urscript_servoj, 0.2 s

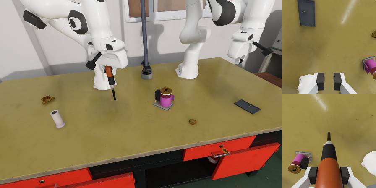R joints -97 54 117 144 -48 74 -90, 454 -273 295, 0 2 -100, -65 -76 -1, 35. L joints -15 -17 13 143 5 54 -163, 496 374 292, 1 0 -100, 38 -92 0, 14. Camera 1067 -222 563, -82 12 -56, 18 98 -4
servoj([-1.6934, 0.9461, 2.0364, 2.5191, -0.8388, 1.2885, -1.5654]) # right
rq_move(145) # right
servoj([-0.2657, -0.2918, 0.2303, 2.4908, 0.0836, 0.9348, -2.8410]) # left
rq_move(210) # left

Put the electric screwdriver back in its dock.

servoj([-1.8041, 0.9973, 2.0311, 2.5254, -0.8745, 1.3325, -1.6613]) # right
rq_move(255) # right
